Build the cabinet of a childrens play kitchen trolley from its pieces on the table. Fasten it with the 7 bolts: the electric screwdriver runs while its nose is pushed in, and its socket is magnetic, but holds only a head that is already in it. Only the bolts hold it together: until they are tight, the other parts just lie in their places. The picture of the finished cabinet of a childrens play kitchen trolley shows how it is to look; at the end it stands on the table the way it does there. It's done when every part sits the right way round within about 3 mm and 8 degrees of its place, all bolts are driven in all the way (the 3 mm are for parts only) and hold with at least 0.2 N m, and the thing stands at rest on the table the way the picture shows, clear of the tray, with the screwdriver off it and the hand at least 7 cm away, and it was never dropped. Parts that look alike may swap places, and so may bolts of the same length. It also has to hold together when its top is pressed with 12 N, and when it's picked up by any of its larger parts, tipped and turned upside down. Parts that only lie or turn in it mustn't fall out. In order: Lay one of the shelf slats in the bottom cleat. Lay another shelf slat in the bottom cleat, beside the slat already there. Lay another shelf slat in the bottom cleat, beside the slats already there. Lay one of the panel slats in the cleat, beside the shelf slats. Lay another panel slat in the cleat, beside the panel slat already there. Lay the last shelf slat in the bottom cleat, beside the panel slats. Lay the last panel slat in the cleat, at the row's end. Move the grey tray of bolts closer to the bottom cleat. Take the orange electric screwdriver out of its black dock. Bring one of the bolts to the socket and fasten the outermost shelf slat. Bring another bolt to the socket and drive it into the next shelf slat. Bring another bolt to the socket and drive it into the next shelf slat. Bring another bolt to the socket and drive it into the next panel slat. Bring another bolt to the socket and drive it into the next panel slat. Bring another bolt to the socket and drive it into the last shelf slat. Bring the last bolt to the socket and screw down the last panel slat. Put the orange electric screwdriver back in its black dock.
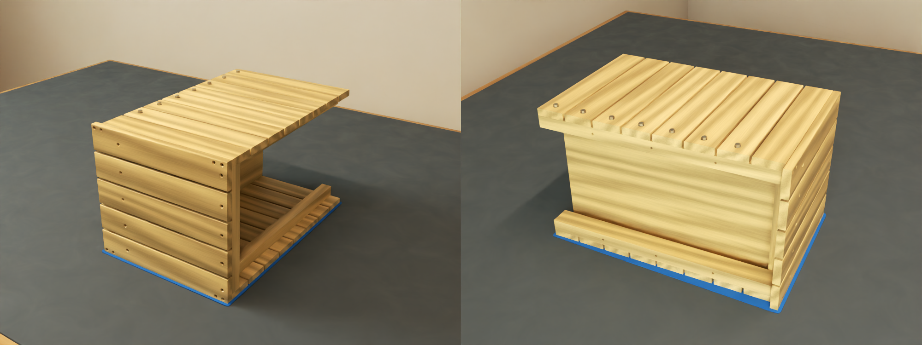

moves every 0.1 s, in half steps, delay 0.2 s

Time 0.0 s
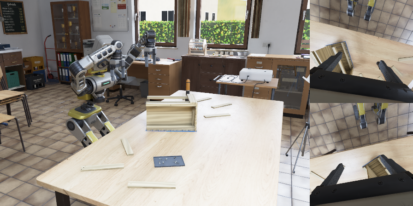C517 R440589672500600501544500590110e385568640 L493576726500600500544500590110e463555783

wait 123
R500498500 L500498500
R500488500e500488500 L500488500e500488500
R500472500e500472500 L500472500e500472500
R500458500e500456500 L500458500e501456502
R500448500e499446498 L500448500e501446502
R500442500e499440498 L500442500e501438502
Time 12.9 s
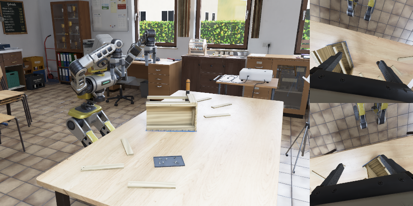C517 R440586672499600501544500590110e385565640 L493573726500600500544500590110e463552783

R500442500e500438496 L500442500e504436505
R500448500e501442493 L499446498e507436506
R500458500e503450490 L501456497e509444507
R500470500e503464490 L501470497e512456508
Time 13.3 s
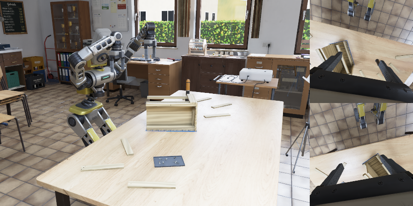C517 R440574672500600501544500590110e385553641 L493561727500600499544501590110e462541782

L502488499
hold
hold
hold
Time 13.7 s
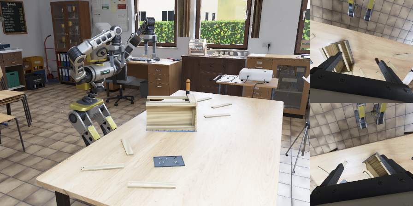C517 R440568672500600501544500590110e385546640 L493554726500600500544500590110e463533783

hold
hold
hold
hold
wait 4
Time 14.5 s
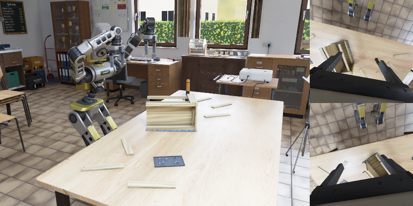C517 R440568672500600501544500590110e385546640 L493554726500600500544500590110e463533783

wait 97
R501502491500504500500
R501506480500508500500e487498495
R499514461500514500500e473494492
R499520444500520500493e462496492
R496528426500526500500e456500492
R494532416500530500475
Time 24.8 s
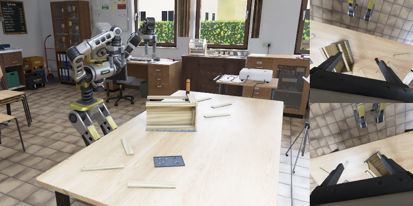C517 R440569667499600501549500587110e382546639 L493554726500600500544500590110e463533783

R488538414500532500500e466524480
R484544414500534500480
R479546418497534499500
R476552421498532501500
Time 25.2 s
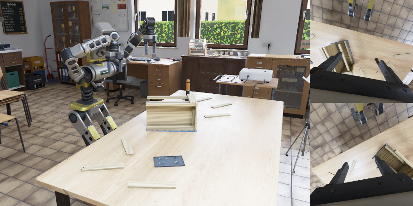C517 R439576650499600501567499575078e374549636 L493554726500600500544500590110e463533783

R471556425500532500500
R468556427500532500500e460538482
R466554434500530500500
R470550443498526501500
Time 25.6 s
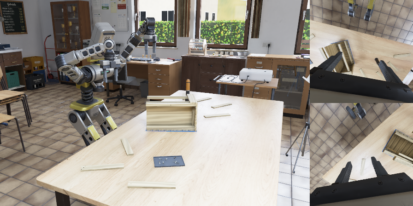C517 R434587633500600501583499556058e366558631 L493554726500600500544500590110e463533783

R477540460498520501500
R486526476500514500500
R493512488
hold
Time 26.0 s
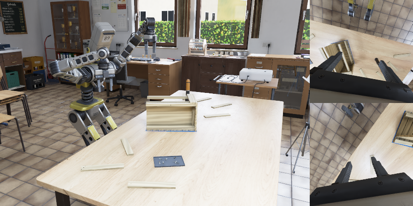C517 R427598621500600501592500538058e359565628 L493554726500600500544500590110e463532784

hold
hold
hold
B504500499
R496500500 L499500498 B515500496
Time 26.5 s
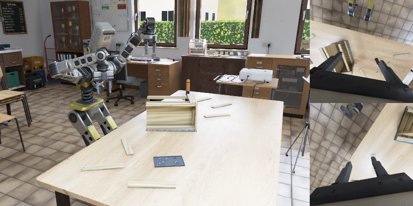C517 R426599619500600501593500536058e358566628 L493554726500600500544500590110e463532783

R494500496500502500500 L501500493500502500500 B529500493
R493502494 L504502488 B542500490
R491502495500502500500 L501504487501502502500 B552499487
R490502496500504500500 L498502490500502500500 B559499485
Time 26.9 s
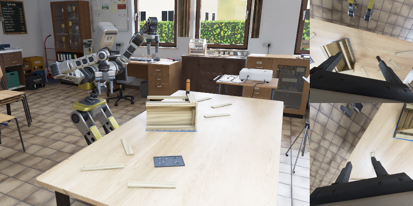C517 R431599614500600501594499534058e361567625 L499554721500600500546500589110e469532779

R490502497 L499500492500502500500 B561499485
L500500496 B558499486
L500500500 B552499487
R501498502 L499500503 B542500489
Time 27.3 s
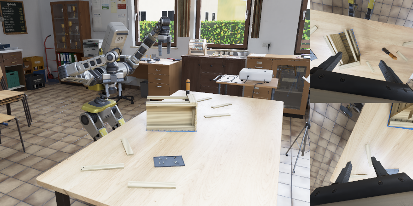C517 R445599600500600501596499528058e376568615 L520554702500600500551500586110e491533763

R505498502500498500500 L500498506 B530500492
R508498503 L500498511500498500500 B516500496
R510498504500498500500 L499498513
R510500504500498500500 L498498512499498498500
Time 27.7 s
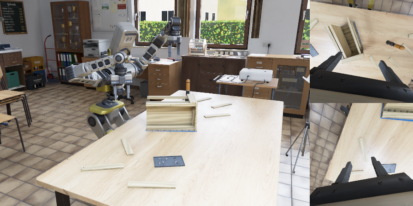C517 R456599591500600501597500526058e389568607 L534554691499600500553500585110e509533750

R508498503 L501498508499498498500
R506500500500498500500 L503500503500498500500
hold
hold
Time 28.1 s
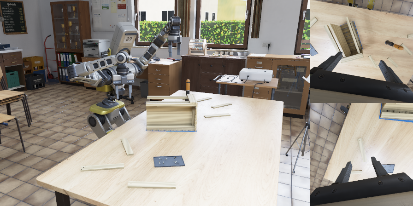C517 R458599592500600501596500527058e391566606 L534554693500600500552500586110e510532752

hold
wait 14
R500504500
R500512500
R500526500
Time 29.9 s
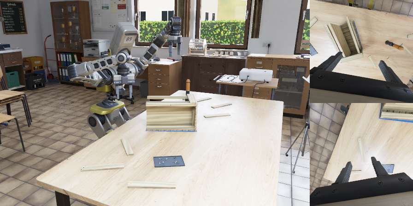C517 R459599591500600501596500527058e392566606 L534554693500600500551500586110e510533752

R498548501
R497566499
R497582499
R497592499500498500500
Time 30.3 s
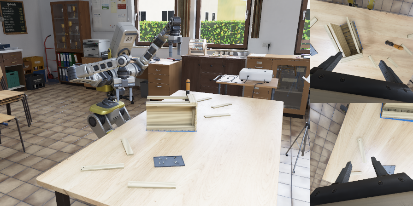C517 R459605592500600501596500527058e390569606 L534554693500600500551500586110e510533752

R498596501
R499596498
R498596496
R498592496
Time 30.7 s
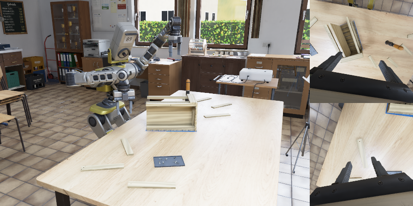C517 R458624591500600501596500528058e388576605 L534554693500600500551500586110e510533752

R498582496499498498500
R499568498
R500546500
R503526501500500500500
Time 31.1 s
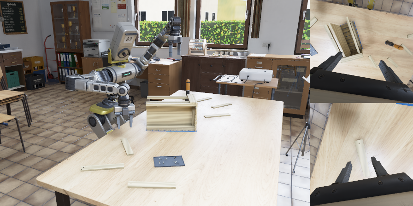C517 R458644591500600501596500529058e388581604 L534554693500600500551500586110e510533752

R502510499
R500504500
hold
hold
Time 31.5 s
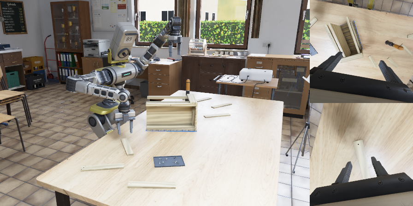C517 R458651591500600501596500529058e389582604 L534554693500600500551500586110e510533752

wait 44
R500498500
hold
R499498503
hold
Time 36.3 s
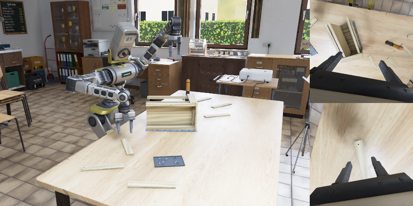C517 R458651591500600501596500529058e388582604 L534554693500600500551500586110e510533752

R498500501
hold
hold
hold
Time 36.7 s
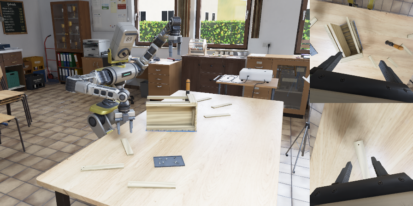C517 R458651591500600501596500529058e388582604 L534554693500600500551500586110e510533752

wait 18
R500502500
R500508500
R498518501500500500503
R497530499e502514499
R499538498500500500493 Le500500500
R500544500e507516497
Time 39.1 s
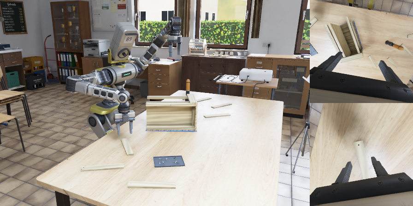C517 R458653591500600501596500529061e388583604 L534554693500600500551500586110e510533752

R503542501 Le502494504
R500538500e506512498
R502524499
R500516500
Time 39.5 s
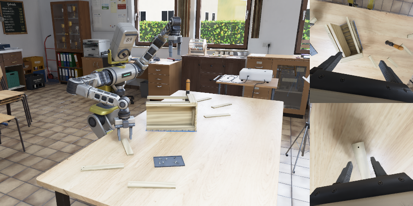C517 R458662591500600501596500529054e390585603 L534554693500600500552500586110e510533751

R502506499
hold
hold
hold
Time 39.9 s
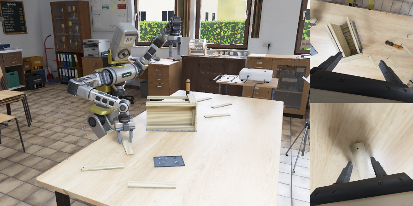C517 R458666591500600501596500529054e391586603 L534554693500600500551500586110e510533751

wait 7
R500502500
R498502501
R498502501
hold
hold
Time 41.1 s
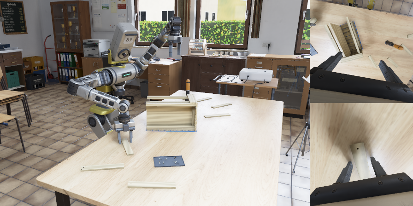C517 R458666591500600501596500529054e391586603 L534554693500600500551500586110e510533751

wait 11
R500500500500500500460
R500500500500500500460
R500500500500500500460
R499500498500500500490
R499500498500500500490
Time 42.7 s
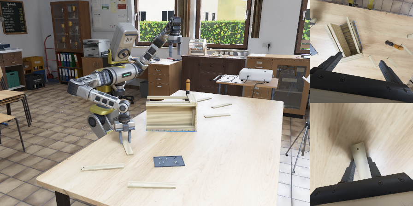C517 R458666591500600501596500529035e391586603 L534554693500600500551500586110e510533751

R500500500500500500490
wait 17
R500498500
R500492500
R504480498500502500500
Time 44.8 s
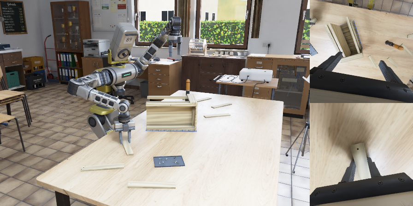C517 R458666591500600501596500529036e391586603 L534554693500600500551500586110e510533751

R510468498500508500500
R519454494500518500500
R532442489499532498500
R546436485499544498500
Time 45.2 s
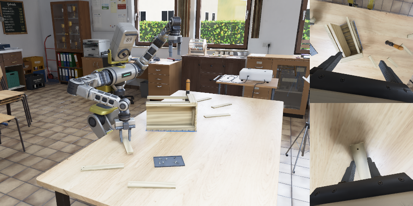C517 R458662591500600501596500527036e391586603 L534554693500600500551500586110e510533751

R557434485499554498500
R565434489501560497500
R566434492501562497500
R568438496501562497500
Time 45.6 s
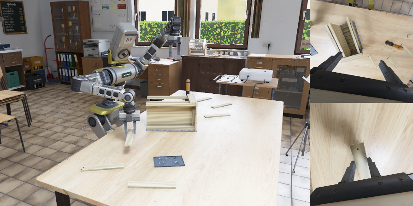C517 R468649588501600501600499496036e397582602 L534554693500600500551500586110e510533751

R569444500501562497500e562466505
R570448506501562497500
R569452510501562497500
R569458515503562497500
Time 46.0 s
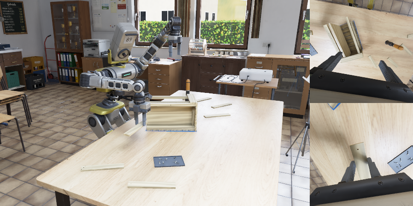C517 R482635587503600501587498451036e410575602 L534554692500600500551500586110e510533752

R571460520503562497500
R572460527503562497500
R569460530503562497500
R566460535503562497500
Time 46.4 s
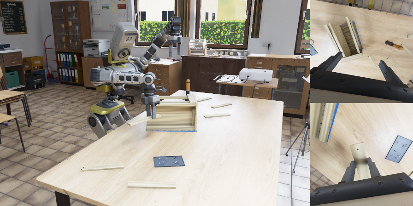C517 R498626590505600501556498417036e424570605 L534554692500600500551500586110e510532752

R566462540503562497500e561474533
R566464544504562498500
R565464547504562498500
R562464550506560498500
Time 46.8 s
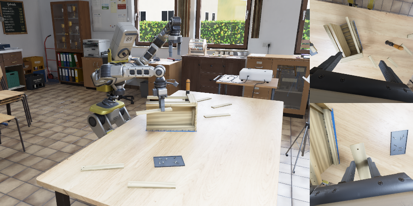C517 R512617598507600500512499401036e437565611 L534554692500600500551500586110e510533752

R556466553505560496500
R554468558505562496500
R551470561506562498500
R551476566506562498500
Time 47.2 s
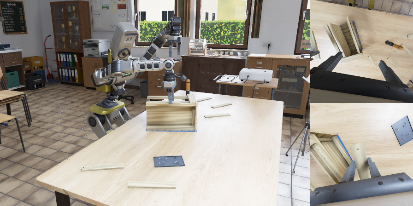C517 R526610608509600500467503406036e450562620 L534554693500600500551500586110e510533752

R549482566506562498500
R546488570507562497500
R543496573507562497500
R538502577507562497500
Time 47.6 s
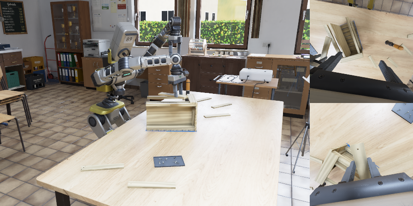C517 R537604622511599500428507431036e460560631 L534554693500600500551500586110e510533752

R533506580508562499500
R529512575507558497500
R523520566507550497500
R517526551506538498500e512500523
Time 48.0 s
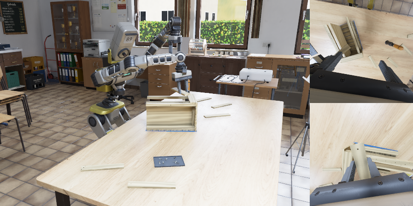C517 R545604639512599500405511471036e467560640 L534554693500600500551500586110e510533752

R511528532504524498500
R505524517502512499500
R500518504
R499510498
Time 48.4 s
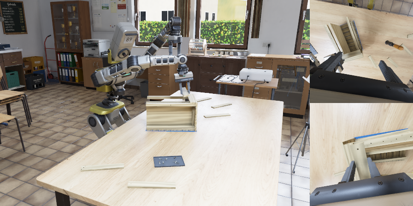C517 R549609650514599500401514500036e469560645 L534554693500600500551500586110e510533752

R499504498
hold
hold
hold
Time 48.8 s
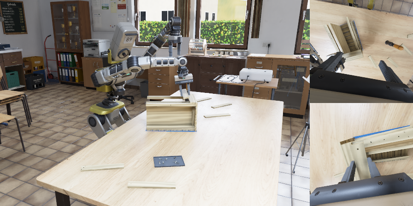C517 R549612651514599500401514502036e469561645 L534554693500600500551500586110e510533752

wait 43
R500504500
R501510497
R503518497502500499500
R503522497
R501520497
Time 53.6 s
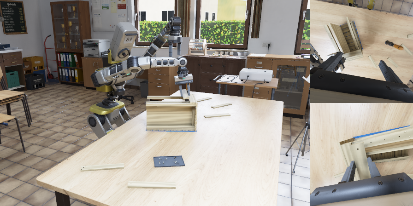C517 R549613651514599500401514502036e469561645 L534554693500600500551500586110e510533752

R501516497
R502510499
hold
hold
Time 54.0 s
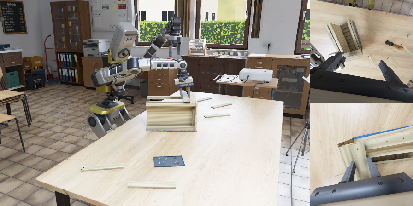C517 R549617650514599500401514502036e470563643 L534554693500600500551500586110e510533752

hold
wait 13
R498502501500502500500
R498504501
R500506500501500502500
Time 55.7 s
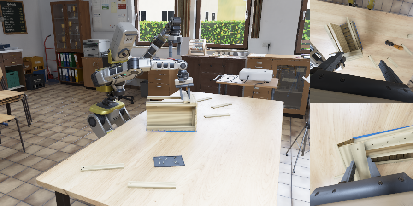C517 R549618650514599500401514502036e470563643 L534554693500600500551500586110e510533752

R500506500
hold
R500502500
hold
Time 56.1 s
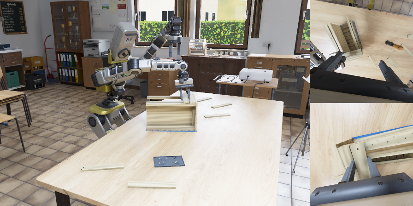C517 R549619650513599501401513502036e470564643 L534554693500600500551500586110e510533752

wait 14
R500500500500500500514
hold
R500500500500500500490
hold
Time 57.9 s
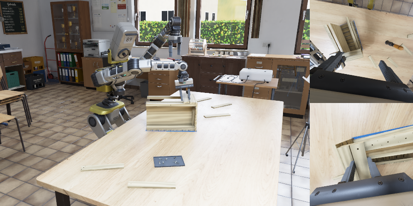C517 R549619650513599501401513502049e470564643 L534554693500600500551500586110e510533752

hold
hold
R500500500500500500505
hold
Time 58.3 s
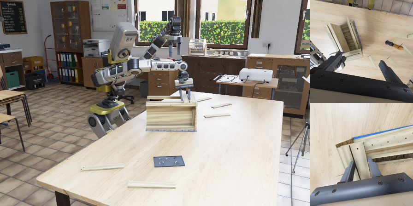C517 R549619650513599501401513502039e470564643 L534554693500600500551500586110e510533752

hold
hold
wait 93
R500500500500500500505
R500494500 L506502504500494500500
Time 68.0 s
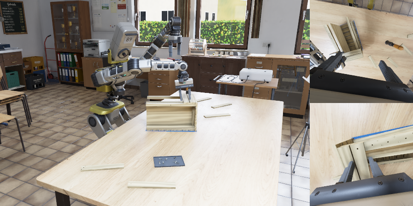C517 R549619650513599501401513502044e470564643 L534554693500600500551500586110e510533752

R498488501 L516506508500484500500
R493480499 L530512516500470500500
R486478493 L541518522500456500500
R480476489499500503500 L552526531500446500500
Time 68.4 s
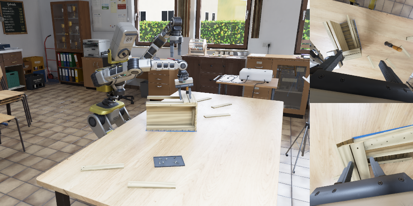C517 R549618650513599501401513502049e470563644 L537555694500600500544500590110e510533752

R472478485499500503504 L558530535500438500500
R465480482 L562532540500434500500
R456480477501500502500 L562532540500434500500e517506525
R449482476500500504500 L561534542500434500500
